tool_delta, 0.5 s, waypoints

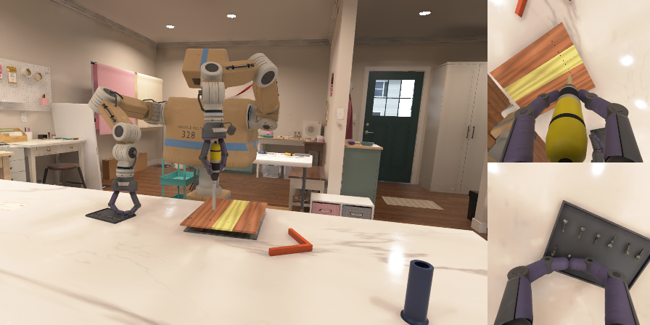R -425 379 1030, -1 99 -10, -100 0 9, 0, tips 0 -8 128, 0 7 128. L -85 169 912, 5 100 0, -63 3 -78, 25, tips 0 21 145, 0 -20 146. Base. Camera 378, 1 16 99, 100 -4 0

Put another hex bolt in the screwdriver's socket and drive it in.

R501500490500500500501t500502500i500497499 L500500499500500500485t500476489i500532485
